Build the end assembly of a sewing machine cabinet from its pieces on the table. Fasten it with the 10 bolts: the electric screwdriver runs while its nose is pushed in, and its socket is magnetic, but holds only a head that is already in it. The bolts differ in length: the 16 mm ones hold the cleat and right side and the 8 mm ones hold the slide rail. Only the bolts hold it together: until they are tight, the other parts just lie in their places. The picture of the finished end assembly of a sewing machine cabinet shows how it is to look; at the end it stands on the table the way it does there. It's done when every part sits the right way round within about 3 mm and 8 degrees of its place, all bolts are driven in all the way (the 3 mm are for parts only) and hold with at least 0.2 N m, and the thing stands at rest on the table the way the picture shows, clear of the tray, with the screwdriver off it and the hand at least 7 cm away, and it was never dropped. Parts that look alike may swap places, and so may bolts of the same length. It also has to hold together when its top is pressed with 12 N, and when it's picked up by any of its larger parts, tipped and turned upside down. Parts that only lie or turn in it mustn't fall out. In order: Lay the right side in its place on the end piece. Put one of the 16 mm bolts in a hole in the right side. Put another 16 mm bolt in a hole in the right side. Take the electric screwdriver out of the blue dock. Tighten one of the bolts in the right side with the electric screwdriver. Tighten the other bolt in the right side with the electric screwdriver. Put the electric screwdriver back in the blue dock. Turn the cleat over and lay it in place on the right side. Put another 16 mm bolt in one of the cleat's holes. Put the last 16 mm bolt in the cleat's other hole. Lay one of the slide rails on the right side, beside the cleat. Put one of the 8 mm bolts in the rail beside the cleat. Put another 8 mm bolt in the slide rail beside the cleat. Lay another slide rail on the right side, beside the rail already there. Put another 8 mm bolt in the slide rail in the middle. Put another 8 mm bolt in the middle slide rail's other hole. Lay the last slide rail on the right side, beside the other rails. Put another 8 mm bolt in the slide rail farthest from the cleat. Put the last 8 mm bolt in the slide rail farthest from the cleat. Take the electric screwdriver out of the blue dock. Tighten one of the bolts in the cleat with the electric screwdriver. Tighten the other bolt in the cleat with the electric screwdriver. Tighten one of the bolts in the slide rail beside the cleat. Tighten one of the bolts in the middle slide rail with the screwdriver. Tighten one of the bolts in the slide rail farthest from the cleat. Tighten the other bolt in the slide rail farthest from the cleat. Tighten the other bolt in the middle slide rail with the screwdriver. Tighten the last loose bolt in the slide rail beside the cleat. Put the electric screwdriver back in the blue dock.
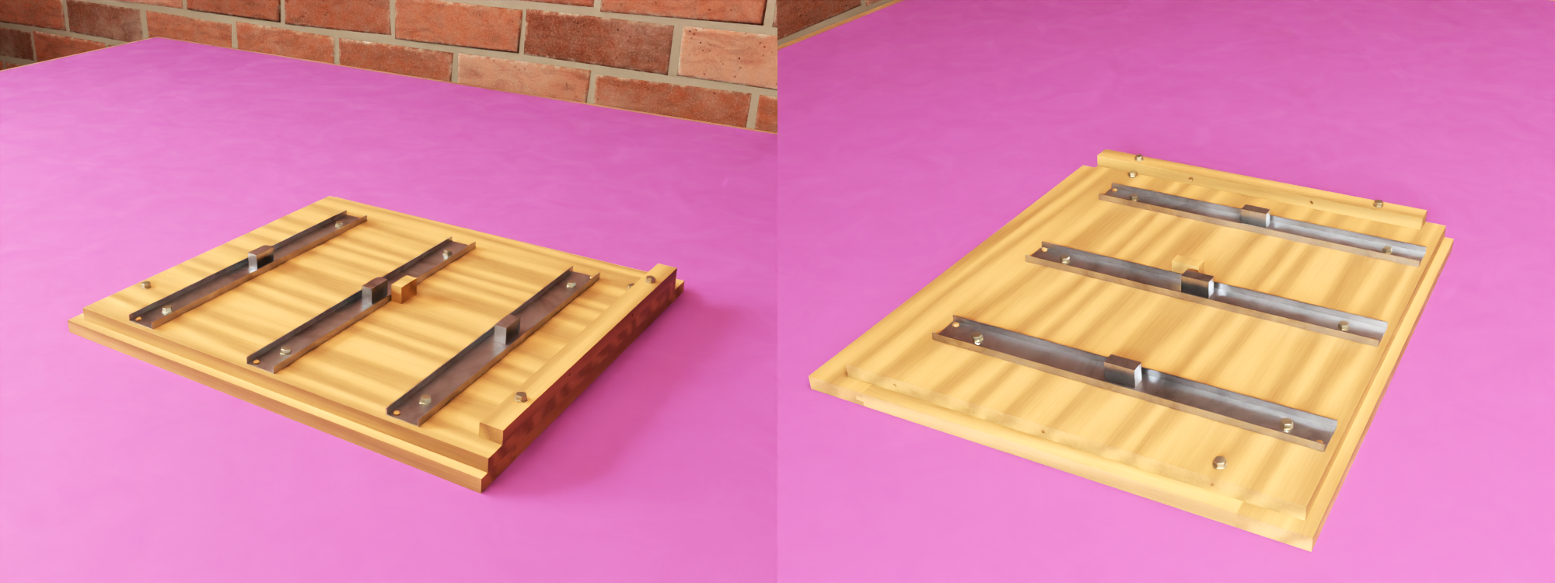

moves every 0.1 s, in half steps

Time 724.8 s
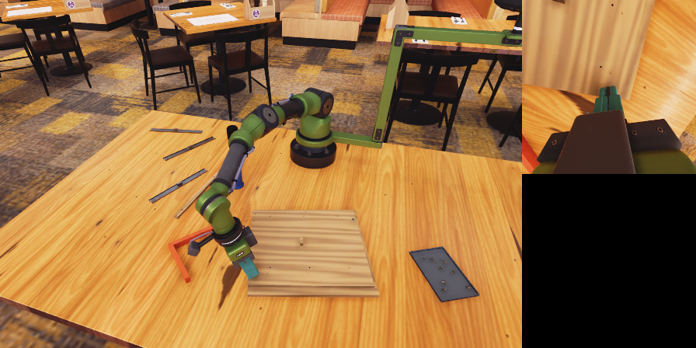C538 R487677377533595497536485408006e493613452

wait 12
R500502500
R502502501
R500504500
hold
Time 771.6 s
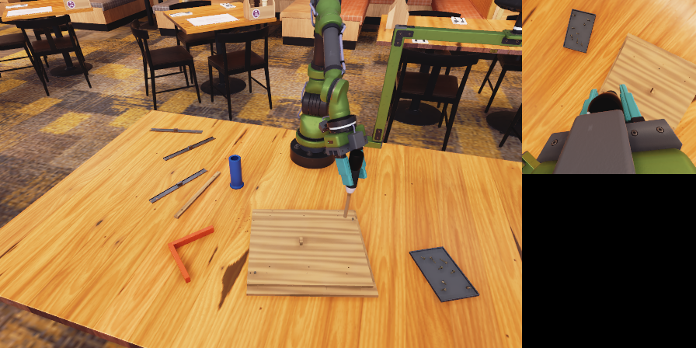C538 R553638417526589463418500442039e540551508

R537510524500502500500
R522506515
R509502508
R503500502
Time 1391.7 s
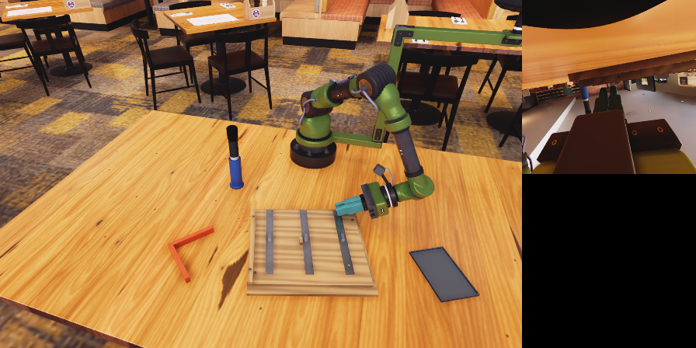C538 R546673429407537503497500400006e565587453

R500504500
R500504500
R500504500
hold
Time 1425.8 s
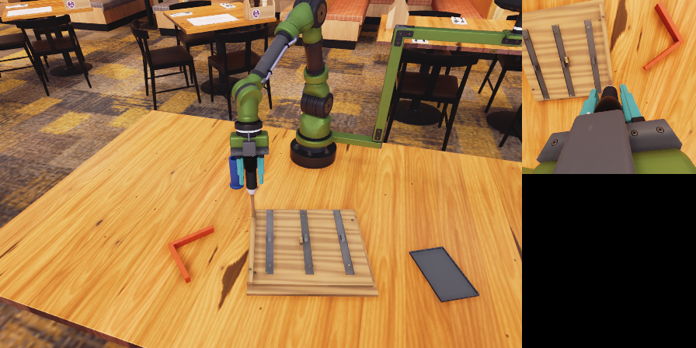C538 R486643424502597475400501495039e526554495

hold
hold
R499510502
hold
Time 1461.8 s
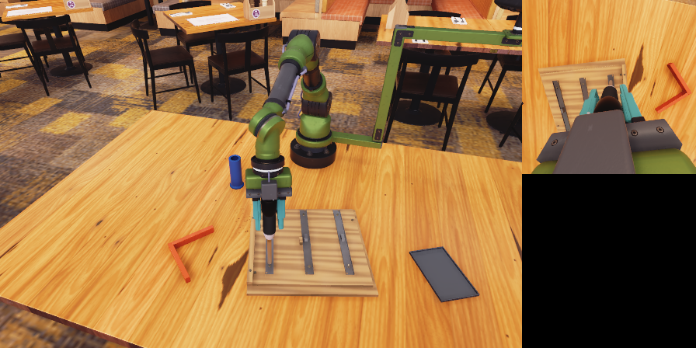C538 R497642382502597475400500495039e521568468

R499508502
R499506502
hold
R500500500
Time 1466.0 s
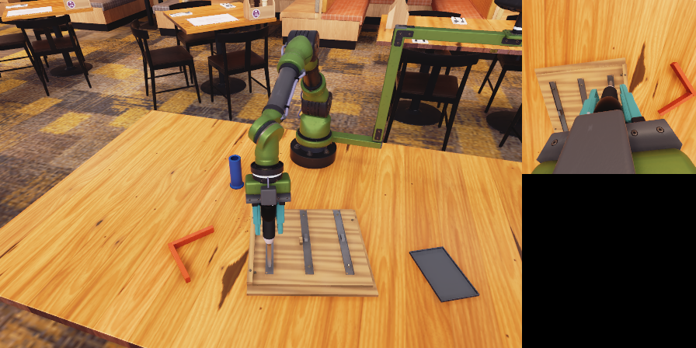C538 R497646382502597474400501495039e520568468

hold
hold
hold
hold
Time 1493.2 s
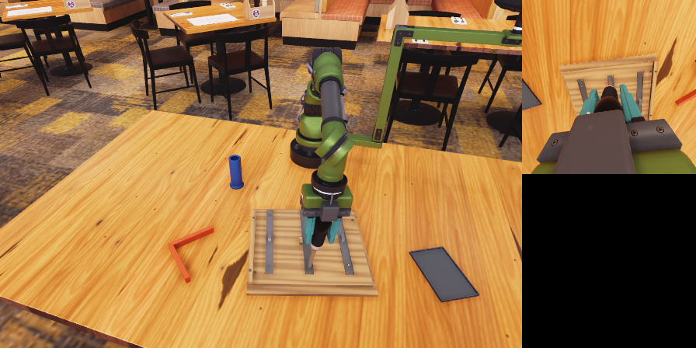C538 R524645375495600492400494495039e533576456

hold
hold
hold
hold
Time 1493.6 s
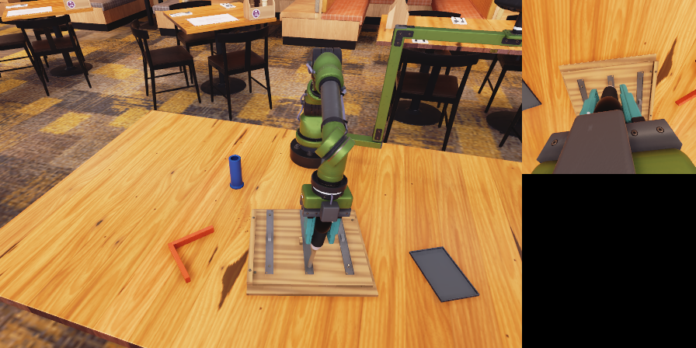C538 R524645375495600492400494495039e533576456

hold
hold
hold
hold
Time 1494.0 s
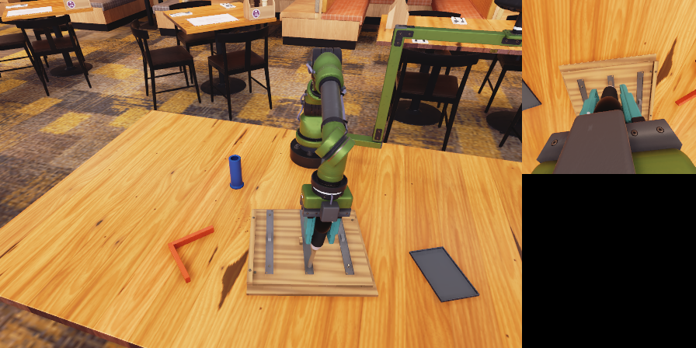C538 R524645375495600492400494495039e533576456

hold
hold
hold
hold
hold
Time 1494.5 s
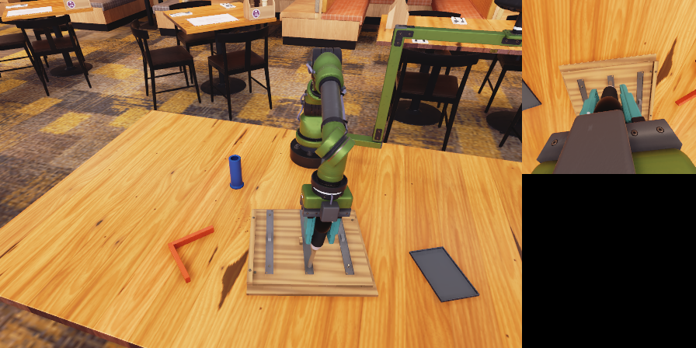C538 R524645375495600492400494495039e533576456

hold
hold
hold
R500500500
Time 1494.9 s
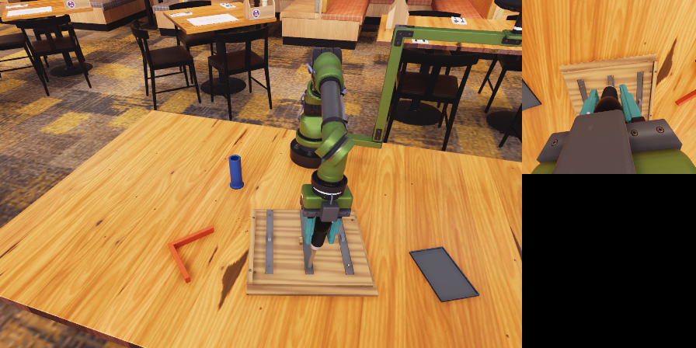C538 R524645375494600492400494495039e533576456

hold
R500502500
R500504500
R499504502
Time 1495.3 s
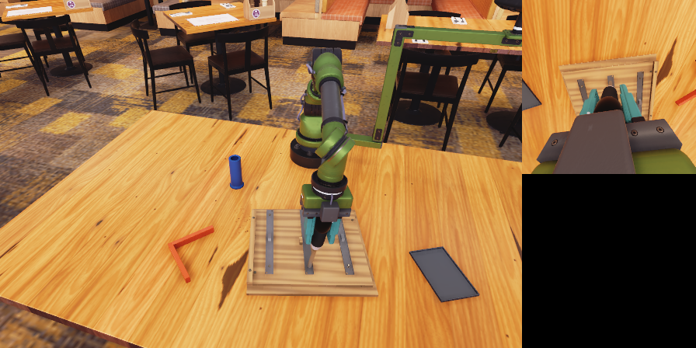C538 R524645375495600492400494495039e533576456

R499506502
R499508502
hold
hold
R499504502
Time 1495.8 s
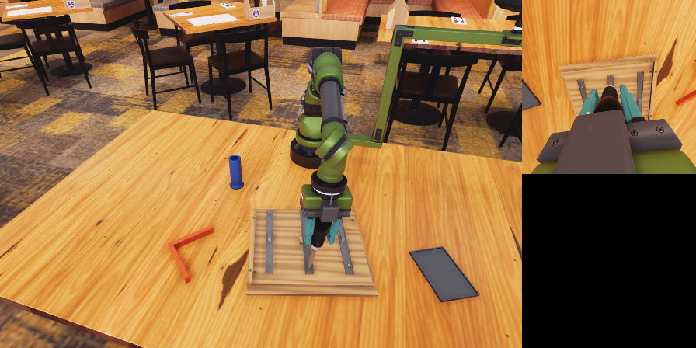C538 R524645376495600492400494495039e533576456

R500502500
R500502500
R500502500
hold
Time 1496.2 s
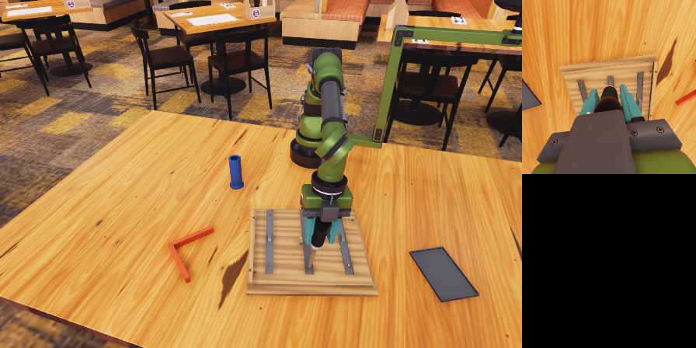C538 R524645375495600492400494495039e533576456

hold
hold
hold
hold
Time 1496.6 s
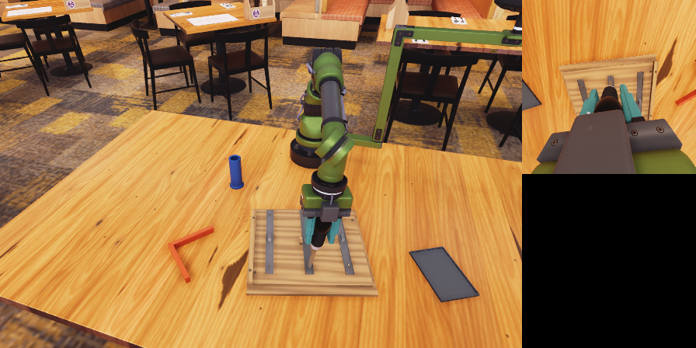C538 R524645375495600492400494495039e533576456

hold
hold
hold
hold
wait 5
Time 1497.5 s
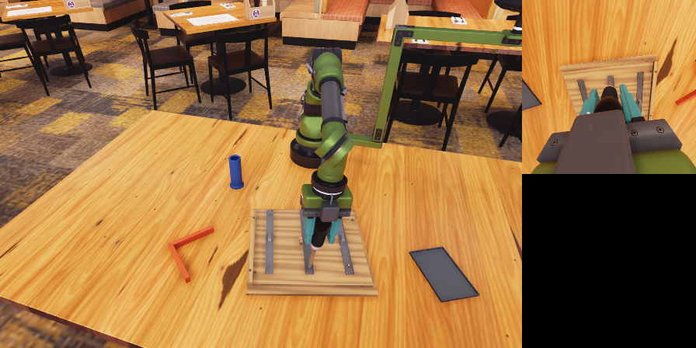C538 R524645375495600492400494495039e533576456

R498502503498500499500
R499502506495500497500
R496500511490500497500
R496498516489500496500
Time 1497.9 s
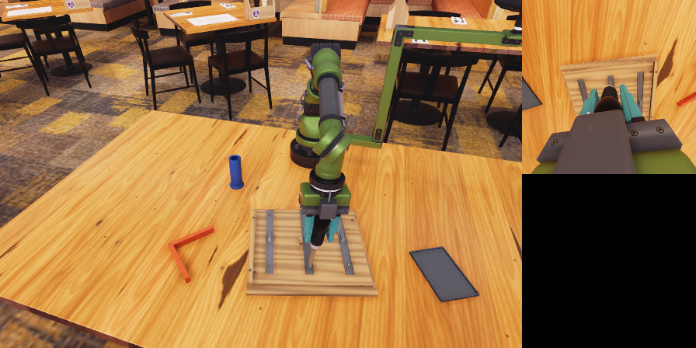C538 R524645377496599488400495495039e533573459

R492498518487500495500
R494500519487500495500
R493500521487500495500
R494500519489500496500
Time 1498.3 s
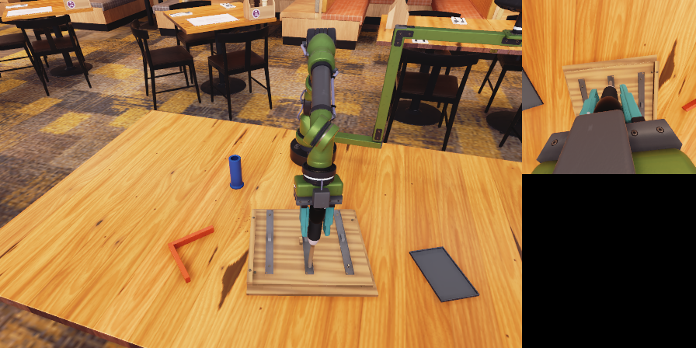C538 R522644380500597477400499495039e531566468

R495500513495500497500
hold
R499502502502500501500
R499502502
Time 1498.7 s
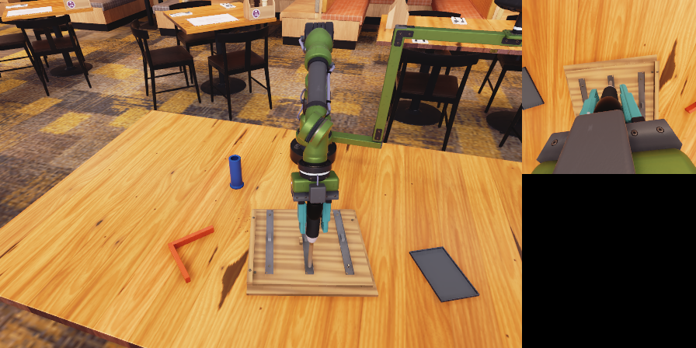C538 R522644382502596473400501495039e530564470

hold
hold
hold
hold
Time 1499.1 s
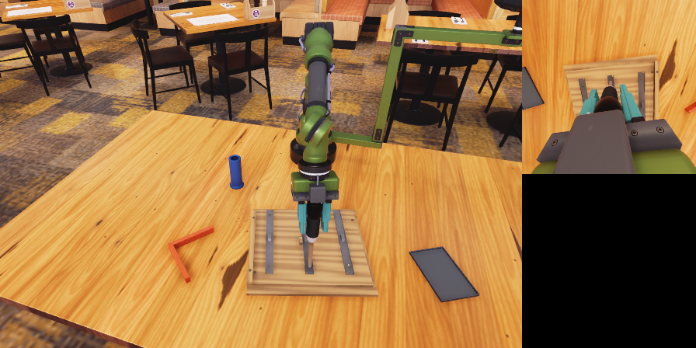C538 R522644382502596473400501495039e530564470

hold
hold
hold
hold
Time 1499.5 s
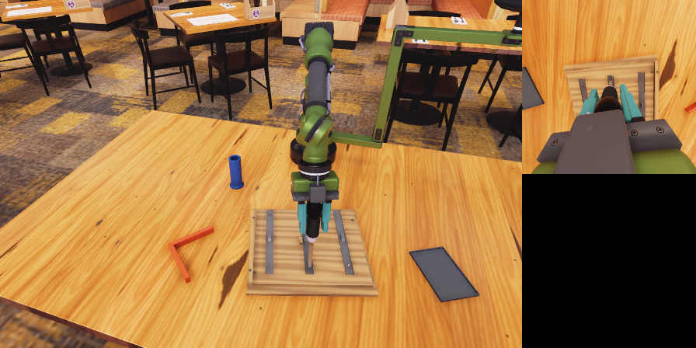C538 R522644382502596473400501495039e530564470

hold
hold
hold
hold
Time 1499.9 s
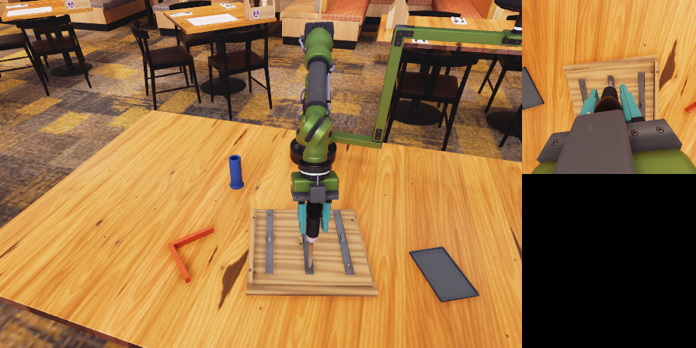C538 R522644382502596473400501495039e530564470

R498502503
hold
R498502503
R498504503
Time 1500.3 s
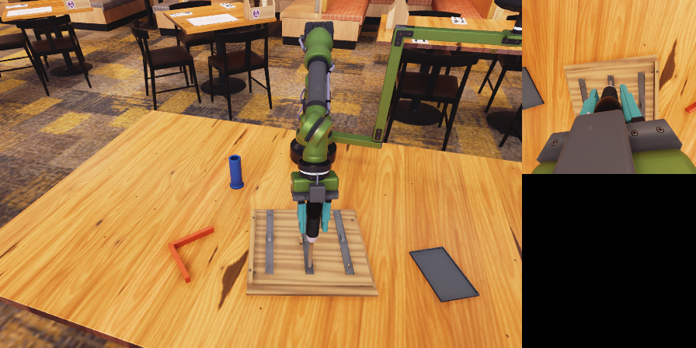C538 R522644382502596473400501495039e530564471

hold
R498506503
R499508502
R499510502
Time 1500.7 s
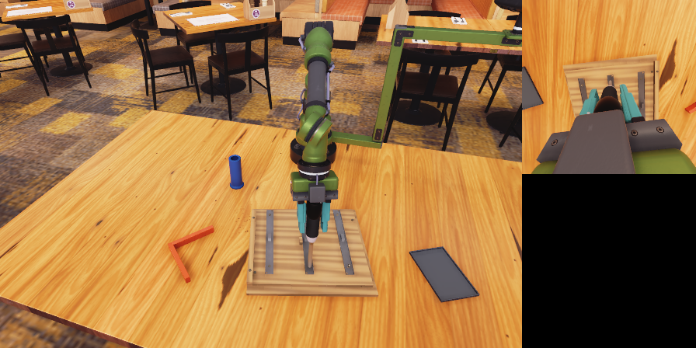C538 R521645382502596473400501495039e530564471

R499510502
R499512502
hold
hold
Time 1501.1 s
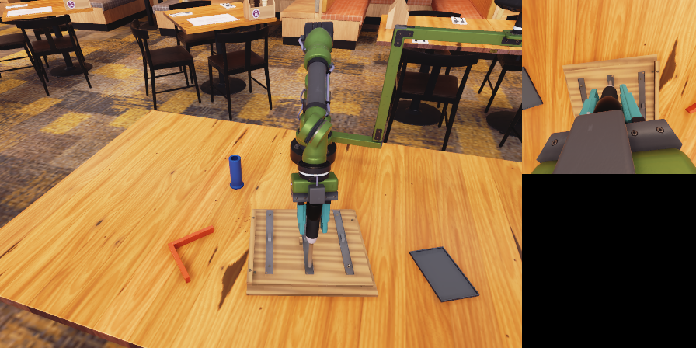C538 R521645382502596473400501495039e530564471

R499510502
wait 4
R499512502
hold
hold
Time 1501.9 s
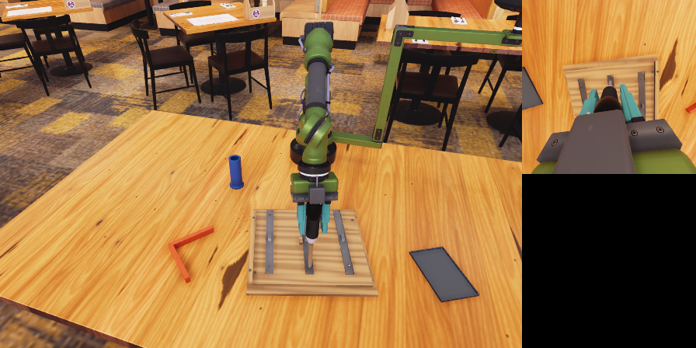C538 R521645382502596473400501495039e530564470

hold
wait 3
R498514503
hold
R499514502
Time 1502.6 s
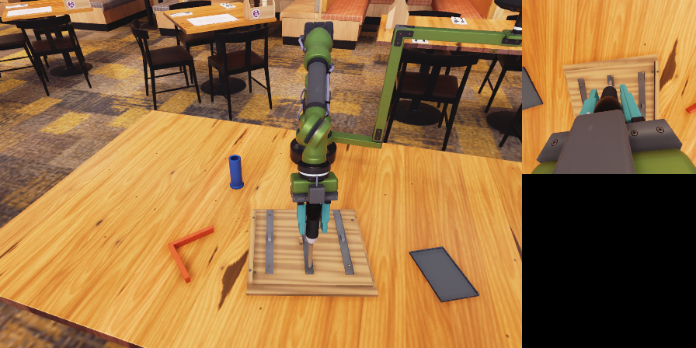C538 R521645382502596473400501495039e530564471

hold
hold
hold
hold
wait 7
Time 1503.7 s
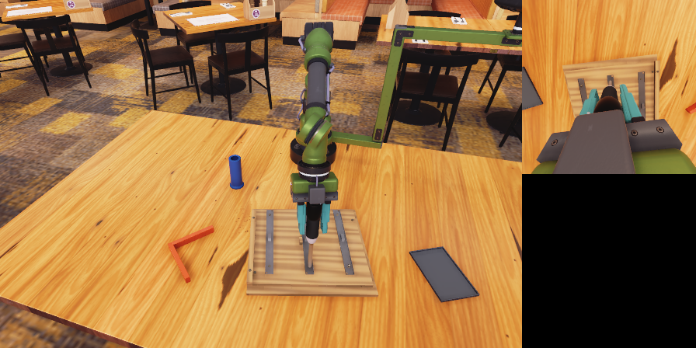C538 R521645382502596473400501495039e530564470

hold
hold
hold
hold
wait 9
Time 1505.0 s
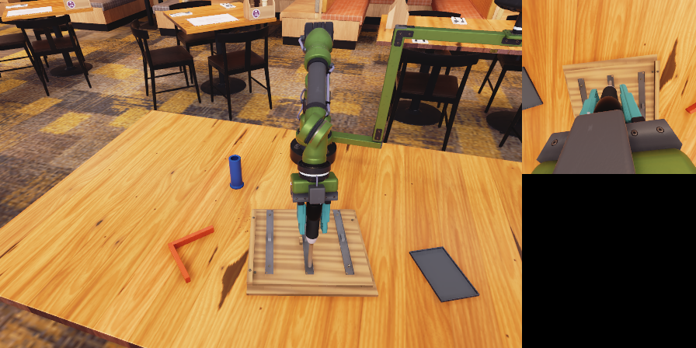C538 R521645382502596473400501495039e530564470

hold
hold
R498510503
R498504503
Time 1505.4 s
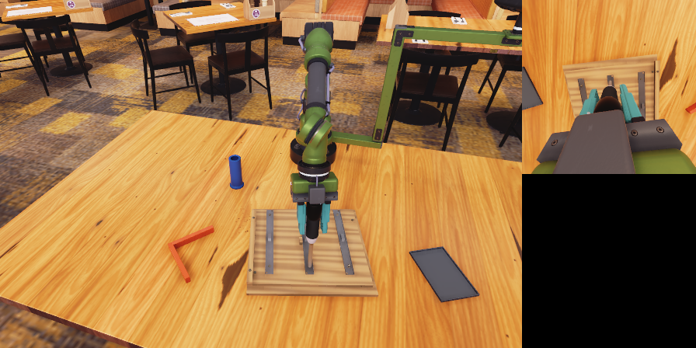C538 R521645382502596473400501495039e530564471

R498500503
R498500503
R498504503
R499508502
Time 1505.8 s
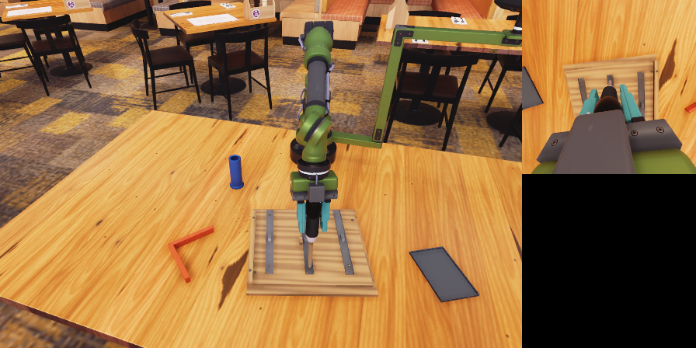C538 R521644383502596473400501495039e530564471

R500512500
R498512499
R499510502
hold
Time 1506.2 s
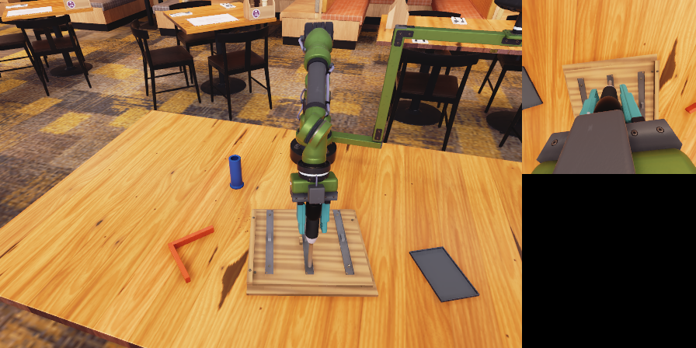C538 R521645382502596473400501495039e530564471

R500508504
R500508504
R498508503
R496510502
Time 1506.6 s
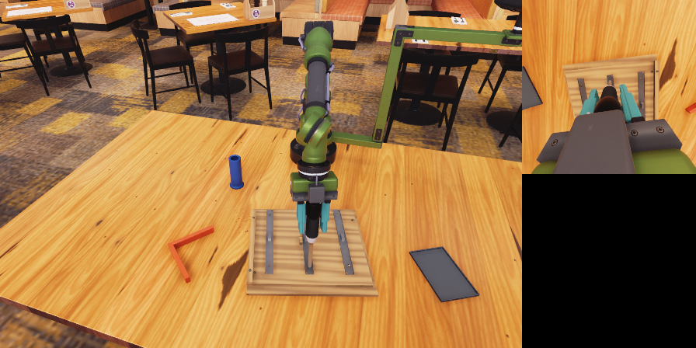C538 R521645383502596472400501495039e530564471

hold
R499510502
hold
hold
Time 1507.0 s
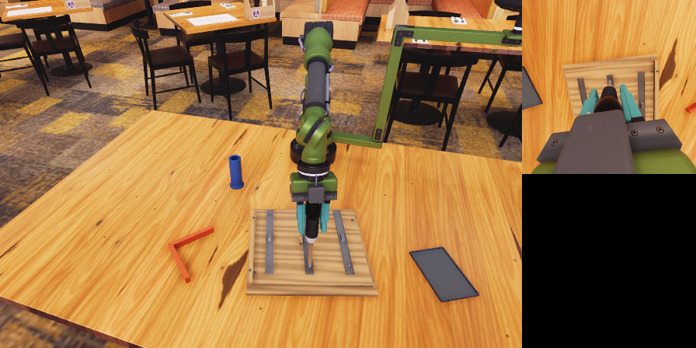C538 R521645383502596473400501495039e530564471

hold
R499510502
hold
hold
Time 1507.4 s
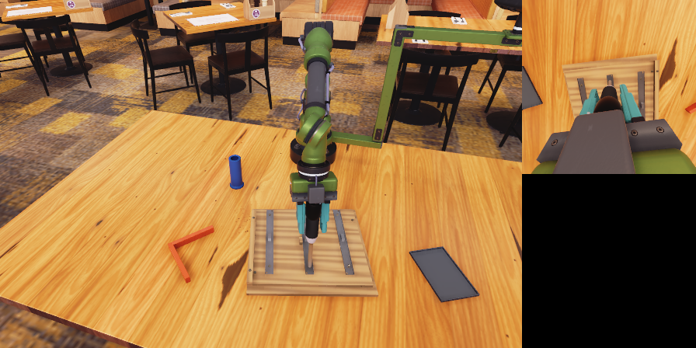C538 R521645383502596473400501495039e530564471

hold
R500512500
hold
hold
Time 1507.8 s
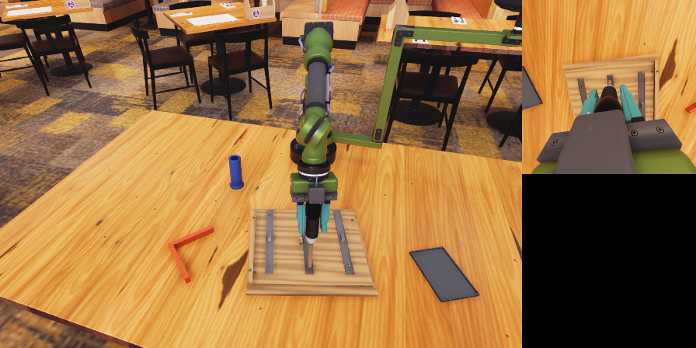C538 R521645382502596473400501495039e530564471

hold
R501510503
hold
hold
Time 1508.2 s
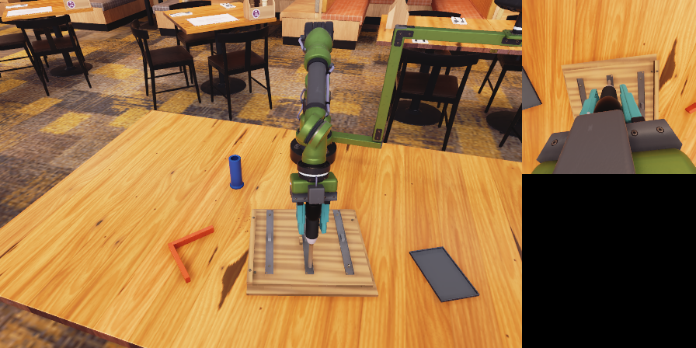C538 R521646383501596473400500495039e530564471

hold
hold
hold
hold
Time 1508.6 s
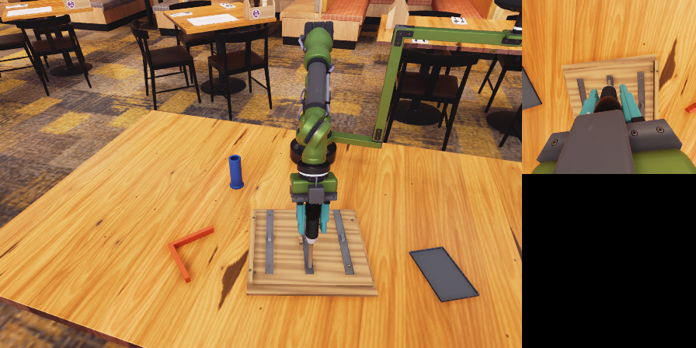C538 R521646383502596473400500495039e530564471

R502512501
hold
hold
hold
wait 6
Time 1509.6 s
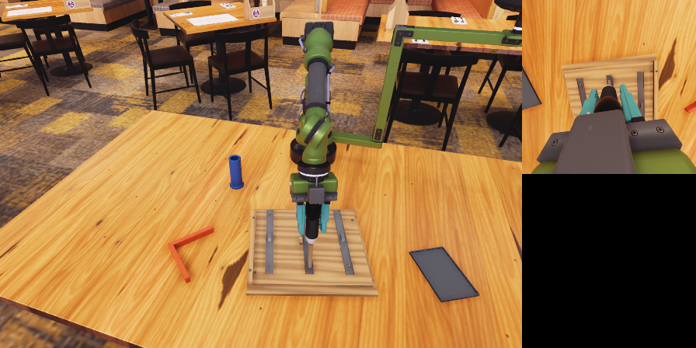C538 R521645383501596473400500495039e530564471

hold
hold
hold
hold
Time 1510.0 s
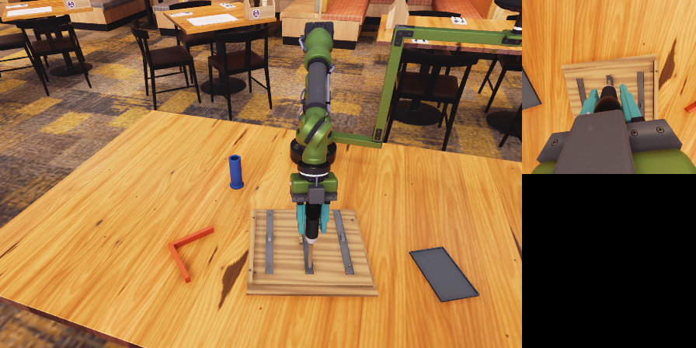C538 R521645383501596473400500495039e530564471

hold
hold
hold
hold
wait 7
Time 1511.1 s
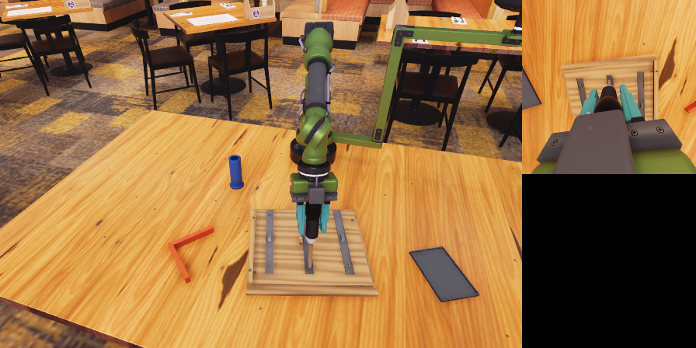C538 R521645383501596473400500495039e530564471

hold
hold
hold
hold
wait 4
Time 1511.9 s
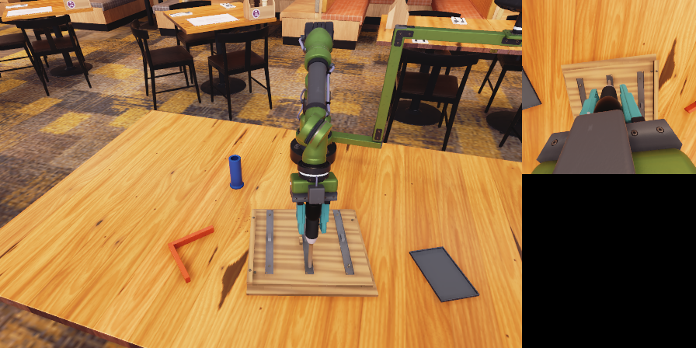C538 R521645383501596473400500495039e530564471

hold
hold
hold
hold
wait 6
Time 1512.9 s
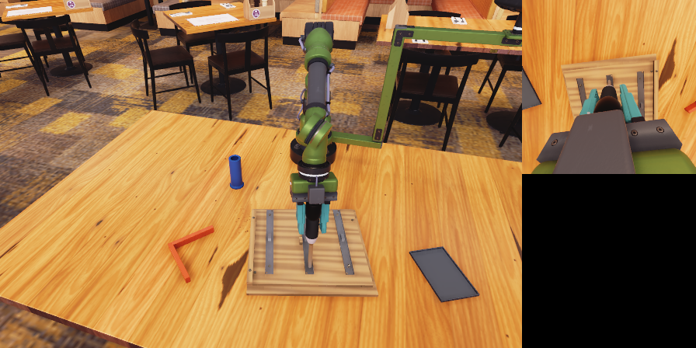C538 R521645383501596473400500495039e530564471

hold
hold
hold
hold
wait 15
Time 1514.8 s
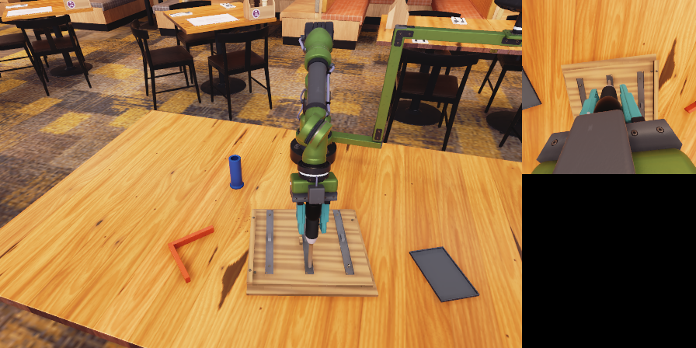C538 R521645383501596473400500495039e530564471

hold
hold
hold
hold
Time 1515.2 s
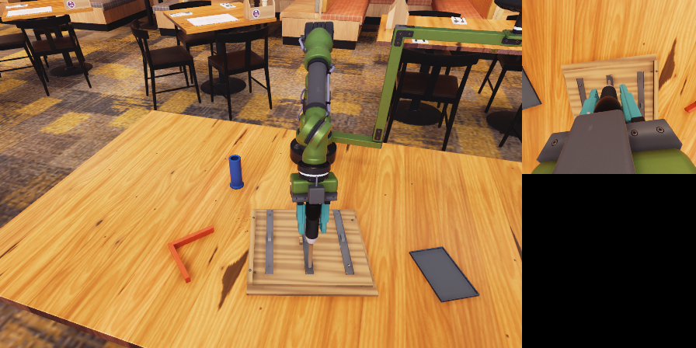C538 R521645383501596473400500495039e530564471

hold
hold
hold
hold
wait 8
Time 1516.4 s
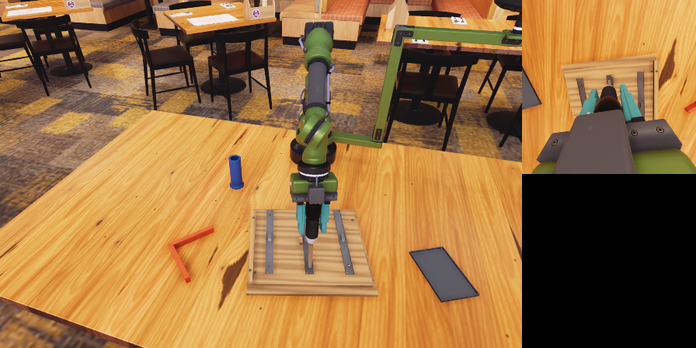C538 R521645383501596473400500495039e530564471

hold
R502510501
R503504502
R503500502
R503498502
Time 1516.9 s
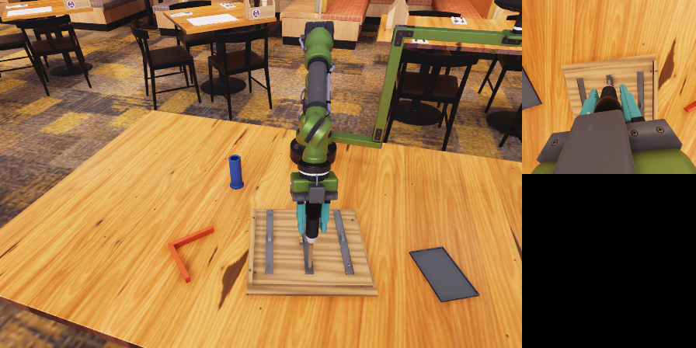C538 R521645383501596473400499495039e530564471

hold
R503506499
R503510499
R504510498
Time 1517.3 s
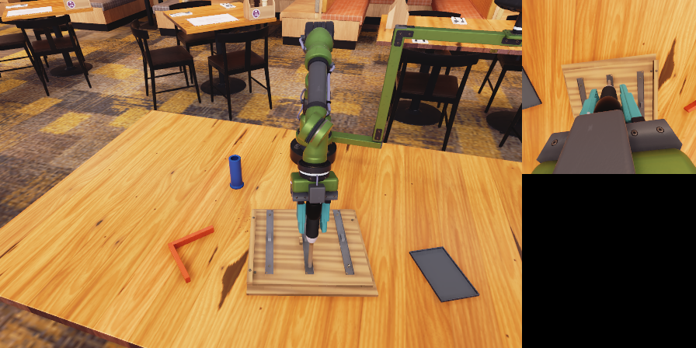C538 R521645383501596474400500495039e530564471

R504510500
hold
R503508502
R502508501
